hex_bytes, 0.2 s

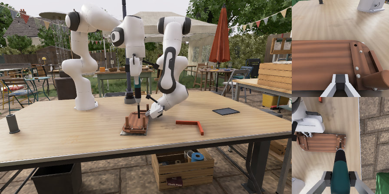R -45 107 730, 1 100 0, -3 0 -100, 31. L 0 346 916, -85 52 8, 10 1 99, 0. Camera 380, -1 25 97, 100 3 0

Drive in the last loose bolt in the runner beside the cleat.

7FE7FD8437FF7FF87FBAE800800800800800800FFB
